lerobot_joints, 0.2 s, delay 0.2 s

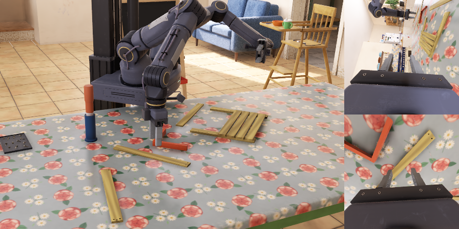R joints 7 55 -77 98 58 55 42, 303 -554 831, -1 0 -100, 65 -76 0, 52. L joints 50 61 38 72 31 86 -30, 521 225 981, 0 -100 0, -1 0 -100, 46. Torso joints 511. Base. Camera 802 -1833 1446, -30 88 -36, 94 33 2
{"right_j1.pos": 7.0, "right_j2.pos": 55.1, "right_j3.pos": -77.3, "right_j4.pos": 97.7, "right_j5.pos": 58.2, "right_j6.pos": 55.1, "right_j7.pos": 42.5, "right_grip.pos": 47, "left_j1.pos": 49.6, "left_j2.pos": 60.6, "left_j3.pos": 37.9, "left_j4.pos": 71.5, "left_j5.pos": 30.9, "left_j6.pos": 86.1, "left_j7.pos": -30.2, "left_grip.pos": 42, "t1.pos": 511.2, "forward.pos": 0.0, "left.pos": 0.0, "turn_left.pos": 0.0}

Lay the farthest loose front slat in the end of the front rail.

{"right_j1.pos": 6.5, "right_j2.pos": 61.8, "right_j3.pos": -80.6, "right_j4.pos": 92.8, "right_j5.pos": 63.5, "right_j6.pos": 60.2, "right_j7.pos": 76.5, "right_grip.pos": 47, "left_j1.pos": 49.6, "left_j2.pos": 60.5, "left_j3.pos": 37.9, "left_j4.pos": 71.5, "left_j5.pos": 30.9, "left_j6.pos": 86.1, "left_j7.pos": -30.2, "left_grip.pos": 42, "t1.pos": 510.7, "forward.pos": 0.0, "left.pos": 0.0, "turn_left.pos": 0.0}
